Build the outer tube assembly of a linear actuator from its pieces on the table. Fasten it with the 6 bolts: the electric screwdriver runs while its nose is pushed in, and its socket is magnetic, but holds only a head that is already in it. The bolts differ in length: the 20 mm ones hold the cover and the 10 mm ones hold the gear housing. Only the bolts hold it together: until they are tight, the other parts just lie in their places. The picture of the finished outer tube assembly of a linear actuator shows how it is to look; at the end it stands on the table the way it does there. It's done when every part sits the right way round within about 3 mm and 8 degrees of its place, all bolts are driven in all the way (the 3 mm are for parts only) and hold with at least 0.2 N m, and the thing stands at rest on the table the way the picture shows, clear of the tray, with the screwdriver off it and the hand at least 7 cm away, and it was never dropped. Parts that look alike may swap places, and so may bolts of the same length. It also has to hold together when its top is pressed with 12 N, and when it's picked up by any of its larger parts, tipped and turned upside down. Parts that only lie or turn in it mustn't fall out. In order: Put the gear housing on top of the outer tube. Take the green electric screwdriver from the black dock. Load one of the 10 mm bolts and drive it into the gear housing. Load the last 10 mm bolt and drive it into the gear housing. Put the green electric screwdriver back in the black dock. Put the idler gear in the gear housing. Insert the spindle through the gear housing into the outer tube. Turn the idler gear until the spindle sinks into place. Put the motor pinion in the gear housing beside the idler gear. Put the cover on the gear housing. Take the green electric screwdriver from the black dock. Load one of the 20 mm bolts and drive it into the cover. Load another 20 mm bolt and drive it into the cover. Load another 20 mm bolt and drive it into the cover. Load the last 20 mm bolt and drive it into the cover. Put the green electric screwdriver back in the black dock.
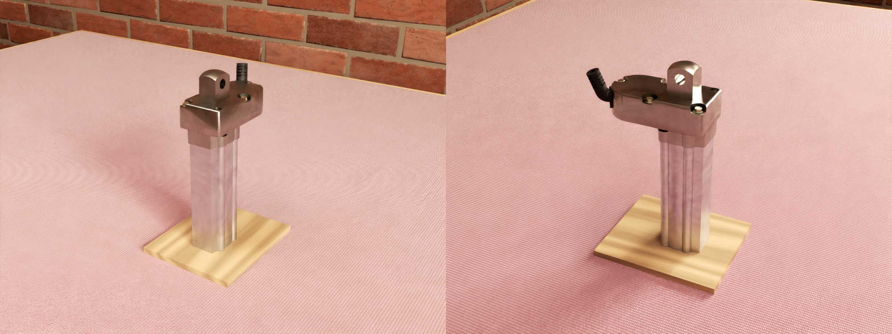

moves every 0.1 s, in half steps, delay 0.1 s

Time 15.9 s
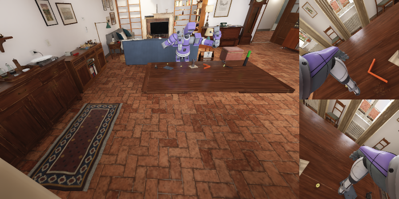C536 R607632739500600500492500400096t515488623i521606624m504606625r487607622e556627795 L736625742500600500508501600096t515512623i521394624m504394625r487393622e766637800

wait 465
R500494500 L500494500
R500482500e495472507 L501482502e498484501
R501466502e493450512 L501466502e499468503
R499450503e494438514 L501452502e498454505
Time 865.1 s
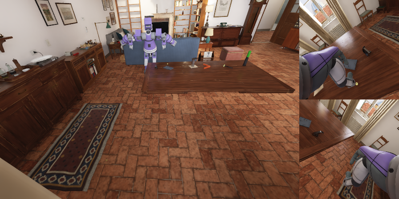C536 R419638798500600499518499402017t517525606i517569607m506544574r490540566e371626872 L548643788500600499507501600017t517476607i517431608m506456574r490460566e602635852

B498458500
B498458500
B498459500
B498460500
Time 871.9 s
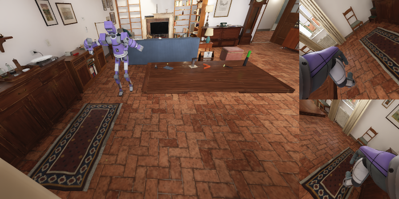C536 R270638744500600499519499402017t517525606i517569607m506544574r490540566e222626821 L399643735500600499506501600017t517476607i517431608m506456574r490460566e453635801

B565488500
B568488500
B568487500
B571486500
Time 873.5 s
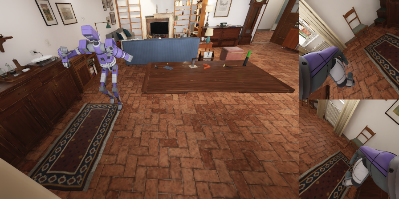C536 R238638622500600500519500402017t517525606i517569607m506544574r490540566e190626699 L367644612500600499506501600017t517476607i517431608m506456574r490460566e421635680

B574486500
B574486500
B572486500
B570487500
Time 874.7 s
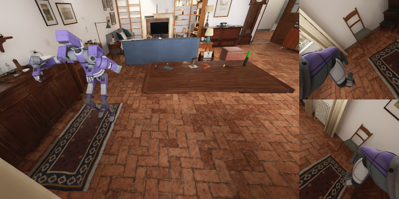C536 R215639538500600500518500402017t517525606i517569607m506544574r490540566e167626612 L345644529500600499507501600017t517476607i517431608m506456574r490460566e398635592

B553490500
B550491500
B547491500
B545491500
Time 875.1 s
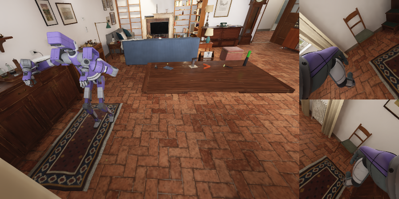C536 R209638513500600500519500402017t517525606i517569607m506544574r490540566e161626590 L338644504500600499506501600017t517476607i517431608m506456574r490460566e392635570

B542492500
B538493500
B535494500
B532494500
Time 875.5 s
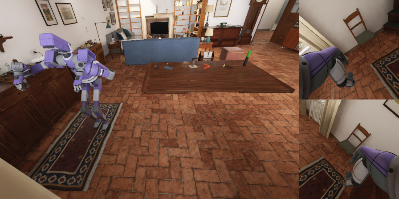C536 R204638496500600500519500402017t517525606i517569607m506544574r490540566e156626572 L334644487500600499506501600017t517476607i517431608m506456574r490460566e387635552

B528495500
B525495500
B522496500
B518496500
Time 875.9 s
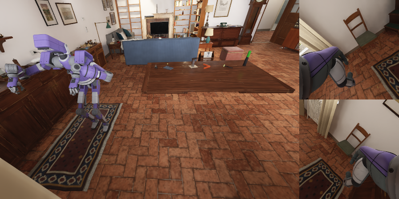C536 R201638485500600499519499402017t517525606i517569607m506544574r490540566e153626559 L331643475500600499506501600017t517476607i517431608m506456574r490460566e384635540

B514497500
B510498500
B507499500
hold
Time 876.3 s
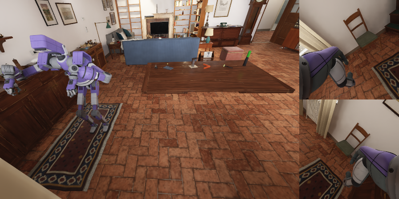C536 R199638479500600500519500402017t517525606i517569607m506544574r490540566e151626553 L329644469500600499506501600017t517476607i517431608m506456574r490460566e382635533

hold
hold
hold
hold
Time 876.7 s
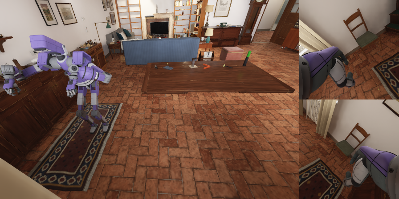C536 R200638479500600499519499402017t517525606i517569607m506544574r490540566e151626552 L329643469500600499506501600017t517476607i517431608m506456574r490460566e382635533

hold
hold
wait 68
R500502500 L500502500
R500508500 L500508500
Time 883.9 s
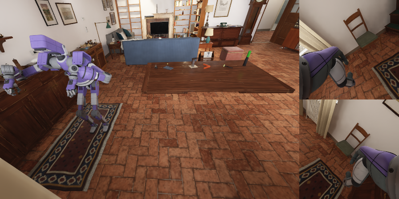C536 R200638479500600499519499402017t517525606i517569607m506544574r490540566e151626552 L329644469500600499506501600017t517476607i517431608m506456574r490460566e382635533

R500516500e499516498 L500516500e499516498
R500522500e500528496 L500522500e500526496
R500528500e500532496 L500528500e500530496
R500532500500500500500e499534498 L500532500500500500500e501534497
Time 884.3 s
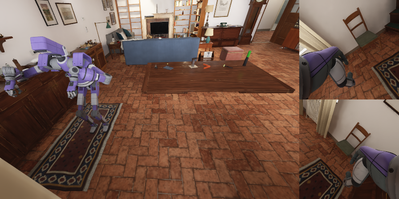C536 R200642479500600500519500402017t517525606i517569607m506544574r490540566e151629552 L329647469500600500507501600017t517476607i517431608m506456574r490460566e382638533

R500540500e499540498 L500540500e501540497
R500546500e498546496 L500546500e501546497
R500550500e498550496 L500550500e501550497
R500556500e496554497 L500556500e503556496
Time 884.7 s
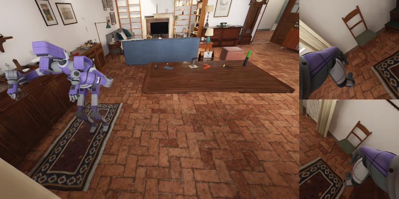C536 R200652479500600500519500402017t517525606i517569607m506544574r490540566e151638552 L329657469500600500506500600017t517476607i517431608m506456574r490460566e382646532

R500560500e496558497 L500560500e503560496
R500568500e494562496 L500568500e505564493
R500572500e491566495 L500572500e508568489
R499574498e489570492 L500574500e511574486
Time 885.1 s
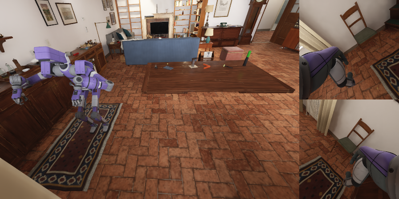C536 R200665479500600500519500402017t517525606i517569607m506544574r490540566e151650553 L329670469500600500506500600017t517476607i517431608m506456574r490460566e382659533

R500578500e485574487 L500578500500500500500e514580480
R500580500500500500500e480576486 L502580499e518582473
R498580501e473576482 L502580499e525586465
R498582501e468580476 L500582500e531592458
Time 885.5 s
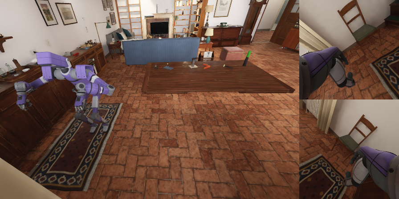C536 R200682478500600501518501402017t517525606i517569607m506544574r490540566e152665554 L329687469500600501506499600017t517476607i517431608m506456574r490460566e381673535

R500584500e462584472 L501584502e535598449
R500580500499500498500e455584467 L503582501e544600440
R498580501e448584463 L503580501e549602431
R498576501e443582461 L504576503e555604422
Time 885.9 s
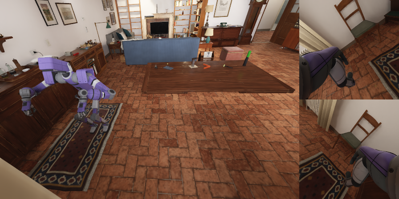C536 R200697478499600501518502402017t517525606i517569607m506544574r490540566e153679555 L329702468501600502506498600017t517476607i517431608m506456574r490460566e379688537

R497572504e438580459 L504574503e561606416
R497572504e433578459 L503582501497502504500e562614409
R497564504e430570457 L504582494500502504500e562616400
R497562504e430568457 L504582494500502504500e564618395
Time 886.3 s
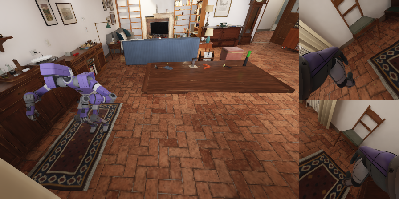C536 R200714478499600502518502402017t517525606i517569607m506544574r490540566e153691556 L328720468502600504506496600017t517476607i517431608m506456574r490460566e379701538

R498558505495500498500e431570456 L504574494e566616394
R500550504e435572454 L504558496496502504500e568608393
R497546504e439576452 L505550497e568600393
R497542504e440574451 L504540498496502504500e569590395
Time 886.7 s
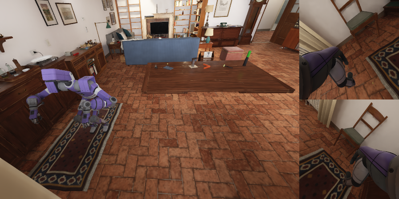C536 R200726478499600501518502402017t517525606i517569607m506544574r490540566e152701557 L328734466502600506506494600017t517476607i517431608m506456574r490460566e378713536

R497536504e442564455 L504528498e566580398
R498530505e444554459 L504520500e561570407
R497524504e445536465 L504516503e559558415
R497518504e446516473 L504510503e554546424
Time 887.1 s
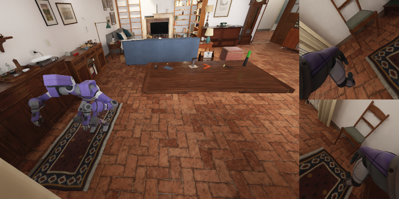C536 R200733478499600501518501402017t517525606i517569607m506544574r490540566e151711555 L328740465502600506506494600017t517476607i517431608m506456574r490460566e380722532

R496512502e454504478 L505506502e549536431
Re463500483 Le542526441
Re470500484 Le536518451
Re478502486 Le530512461
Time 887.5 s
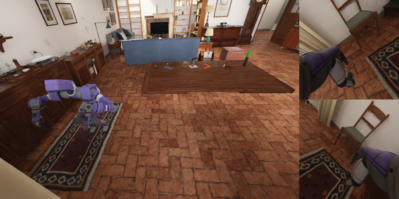C536 R200735478499600500518500402017t517525606i517569607m506544574r490540566e147712554 L329741465501600505506495600017t517476607i517431608m506456574r490460566e383726527

Re484502490 Le523510469
Re488500495 Le517506476
Le513502485
hold
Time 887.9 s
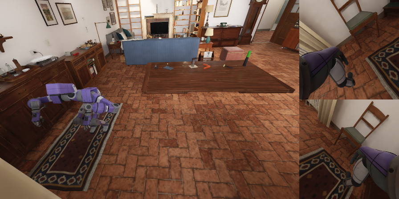C536 R199735478500600500518500402017t517525606i517569607m506544574r490540566e144712553 L329741465500600504507496600017t517476607i517431608m506456574r490460566e386727523

R500500500
hold
hold
hold
hold
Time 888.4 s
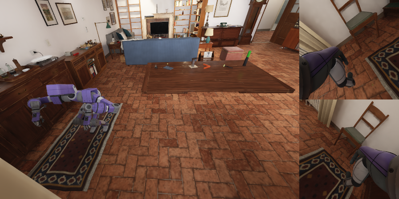C536 R200735479500600500518500402017t517525606i517569607m506544574r490540566e144712552 L329741465500600504507496600017t517476607i517431608m506456574r490460566e386727523

hold
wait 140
B506499500
B517497500
B531494500
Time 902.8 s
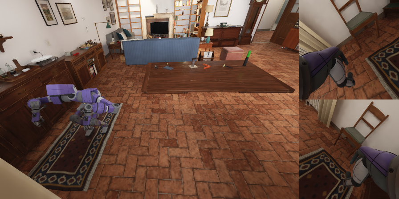C536 R199734477500600499518499402017t517525606i517569607m506544574r490540566e144712552 L328740464500600504507496600017t517476607i517431608m506456574r490460566e386728522

B542491500
B551489500
B558488500
L499502498 B563488500
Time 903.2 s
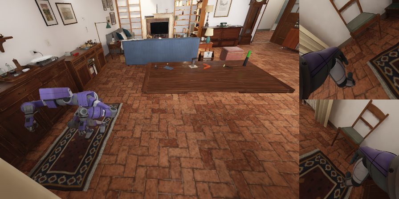C536 R195734462500600500518500402017t517525606i517569607m506544574r490540566e139712536 L324740448500600504507496600017t517476607i517431608m506456574r490460566e382728506

B565488500
B562488500
B558488500
B553489500
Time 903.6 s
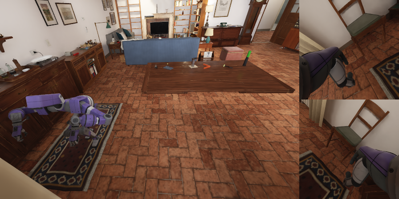C536 R187735432500600500518500402017t517525606i517569607m506544574r490540566e132712509 L316741419500600504507496600017t517476607i517431608m506456574r490460566e374728479

B545491500
B534493500
B522496500
B510498500
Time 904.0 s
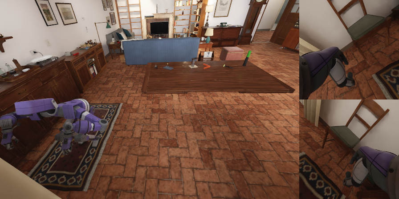C536 R182735414500600500518500402017t517525606i517569607m506544574r490540566e127712490 L311741401500600504507496600017t517476607i517431608m506456574r490460566e369728460

R501498502
hold
hold
hold
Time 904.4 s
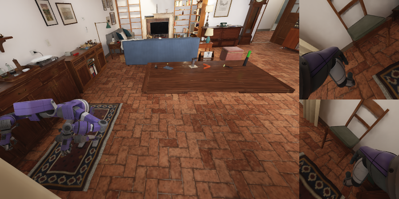C536 R181735413500600500518500402017t517525606i517569607m506544574r490540566e126712487 L311741400500600504507496600017t517476607i517431608m506456574r490460566e368728458

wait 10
Lt500501502i499497504
Lt501509511i498488513
Lt500522517i498474517
Lt500530514i499472511
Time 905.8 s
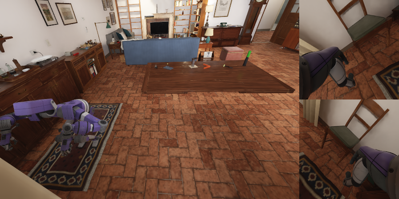C536 R181735413500600500518500402017t517525606i517569607m506544574r490540566e126712487 L311741400500600504507496600026t518481614i515422617m506456574r490460566e368728458

Lt501527506i501478503
Lt499516500i501490499
Lt498507499i501496499
Lt497502499i500499500
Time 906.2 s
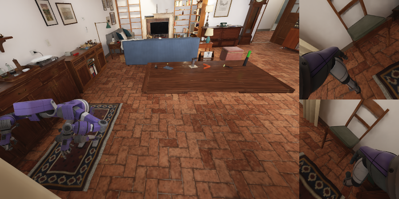C536 R181735413500600500518500402017t517525606i517569607m506544574r490540566e126712487 L311741400500600504507496600070t517511623i515395624m506456574r490460566e368728458

hold
hold
hold
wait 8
L504508503502496499500t500489502i500505502e505492506
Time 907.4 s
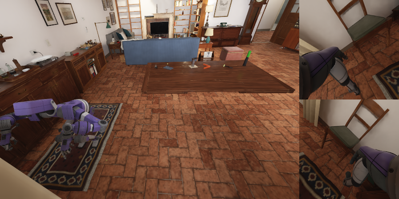C536 R181735413500600500518500402017t517525606i517569607m506544574r490540566e126712487 L311741400500600504507496600071t515512623i515395624m506456574r490460566e368728458

L512524505504492498500t500484501i500511501e514480520
L521546507507486496500t500484501i500512501e519478529
L530566512513478496500t500488500i500512500
L538580513515472495500t500488500i500512500
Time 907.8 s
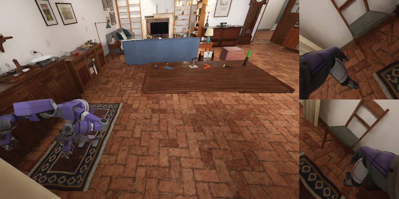C536 R181735413500600500518500402017t517525606i517569607m506544574r490540566e126712487 L312744401501600506503494600055t515500624i515404626m506456574r490460566e371725461

L542590517516468492500t500486500i500512500
L542592517516468492500t500488500i500512500
L544594516516468492500t500490500i500512500
L543590519514470493500t500492500i500512500
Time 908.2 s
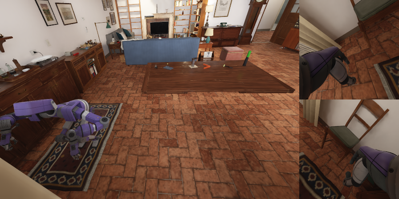C536 R181735413500600500518500402017t517525606i517569607m506544574r490540566e126712487 L322764405502598520478481596029t515483624i515420625m506456574r490460566e372727468

L543590523513472494500t501493499i501509499m500500499r500500499
L543590528508476494500t502478494i502522494m500500497r500500497
L543590532504480496500t504465487i505534486e498510546
L543586537501484497500t503471489i504527489m500500497r500500497
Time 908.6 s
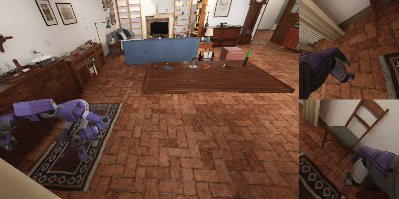C536 R181735413500600500518500402017t517525606i517569607m506544574r490540566e126712487 L331784410501596529458474587010t516471623i516436624m506456573r490460565e371730474

L543586541496488500500t498516505i497484505m500500502r500500503
L540584545493490499500i498483505
L537584548491492500500
L532584551491490500500m500500501
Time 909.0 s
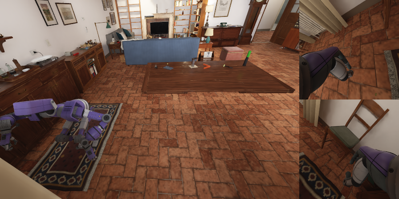C536 R181735413500600500518500402017t517525606i517569607m506544574r490540566e126712487 L340802419499596528450476583005t515468623i516438624m506456573r490460565e371730485

L527586556491486500500t500502500
L517584556491482500500
L510586560492478502500
L501582562494476501500
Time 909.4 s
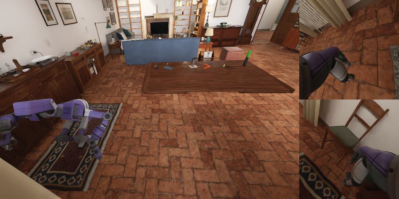C536 R181735413500600500518500402017t517525606i517569607m506544574r490540566e126712487 L345821430496598522442480579015t515474624i515432625m506456574r490460566e367735499

L495582567494474501500
L492580564493472499500
L492578564493472499500
L490580565494472501500e438540546
